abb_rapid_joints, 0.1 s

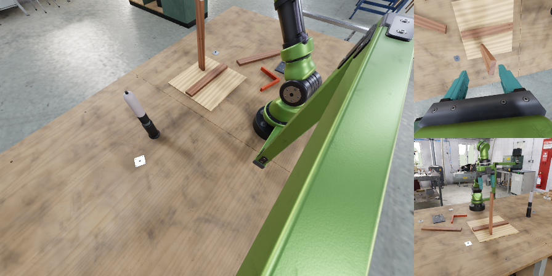R joints 12 37 -18 37 -33 137 -72, 478 -138 347, 4 11 -99, 3 99 11, 68. Camera 19 449 527, 29 -37 -88, -79 -61 0
MoveAbsJ [12.2,37.4,-17.9,36.6,-33.5,137.2,-71.5], vmax, fine, tool0;
g_MoveTo 68.1;

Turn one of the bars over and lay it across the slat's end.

MoveAbsJ [21.7,35.9,-11.0,43.3,-22.7,130.9,-86.8], vmax, fine, tool0;
